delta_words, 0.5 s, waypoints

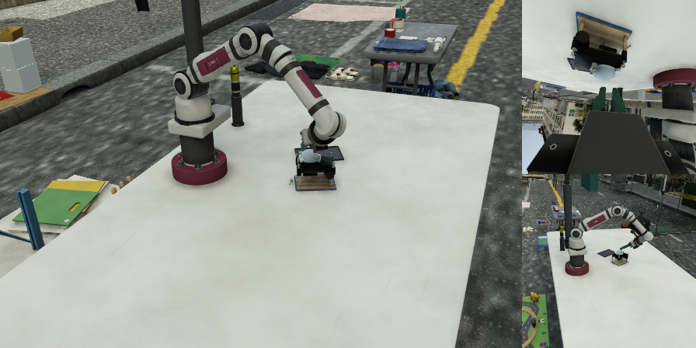R 106 634 1342, -16 59 79, -98 3 -22, 11. Camera 1535, -2 47 88, 100 4 0

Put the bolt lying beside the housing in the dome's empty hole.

R left 58 down 22 away 19 tipnear 30 cw 12 tipright 10
